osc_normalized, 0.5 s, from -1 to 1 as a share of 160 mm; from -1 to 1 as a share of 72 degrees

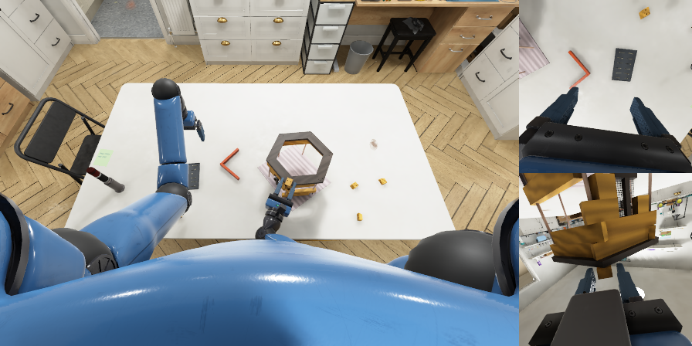R 418 -113 206, 91 -41 0, 41 91 0, 40. L 576 275 301, -1 0 -100, 0 100 0, 94. Base. Head 0 64. Camera 93 0 975, 44 0 -90, 0 -100 0

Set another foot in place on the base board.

[0.002, 0.003, 0.039, 0.000, 0.000, 0.000, 0.14, -0.031, 0.012, -0.037, 0.010, 0.004, 0.044, -0.15, 0.000, 0.000, 0.000, 0.000, 0.000]
